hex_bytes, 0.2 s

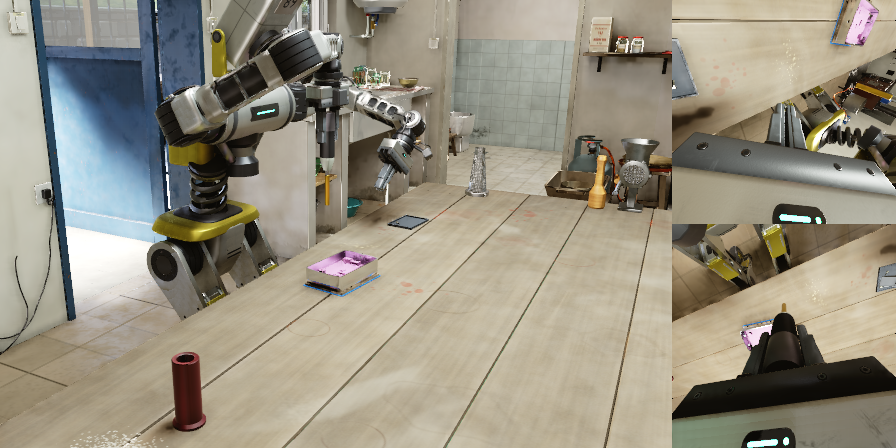R -18 250 1568, 0 100 1, 58 -1 81, 36. L 126 418 1771, -45 75 -47, -51 -66 -55, 2. Base. Camera 553, 0 29 96, 100 -1 0

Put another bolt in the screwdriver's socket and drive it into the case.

8007FB806800800800C268188BF89867D819AB2F53800800800
